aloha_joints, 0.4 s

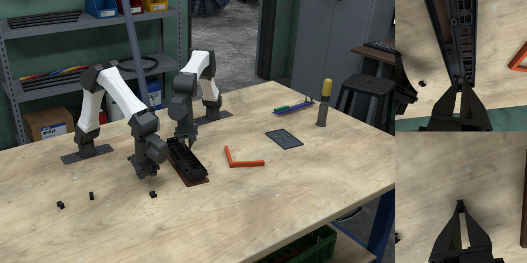R joints 16 22 104 63 86 23, 314 -195 22, -18 3 -98, 12 99 1, 13. L joints 48 40 57 72 98 20, 367 -25 89, 23 -5 -97, 45 89 6, 10. Camera 1456 -687 853, -74 48 -48, 54 84 0
[0.832, 0.702, 0.986, 1.259, 1.705, 0.342, 0.14, 0.282, 0.384, 1.814, 1.105, 1.495, 0.394, 0.17]

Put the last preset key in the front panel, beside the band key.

[0.966, 0.482, 1.296, 1.050, 1.786, -0.026, 0.14, 0.283, 0.384, 1.813, 1.108, 1.495, 0.394, 0.13]
